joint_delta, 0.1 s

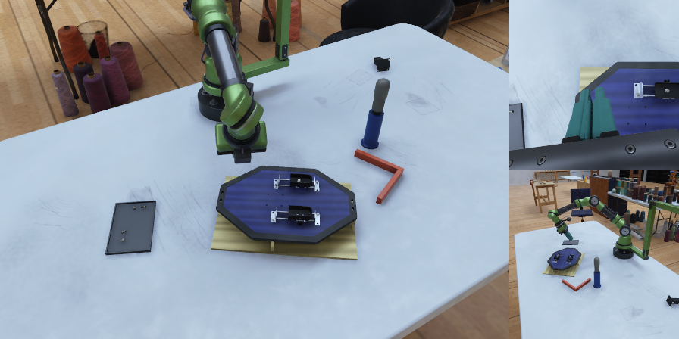R joints 34 44 21 68 -55 127 -35, 385 -152 160, -48 22 -85, 41 91 0, 6. Camera 1015 -469 768, -64 36 -68, 49 87 -1

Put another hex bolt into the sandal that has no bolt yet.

R509430534573527377488494
